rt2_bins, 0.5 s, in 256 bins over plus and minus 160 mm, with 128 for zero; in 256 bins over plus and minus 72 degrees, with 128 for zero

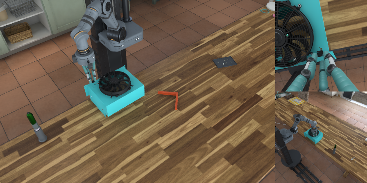R 381 -393 189, 7 0 -100, 51 -86 3, 20. Base. Camera 1433 -791 1205, -57 39 -72, 60 80 -4

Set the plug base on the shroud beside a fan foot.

0 128 125 107 128 128 128 254 128 128 128
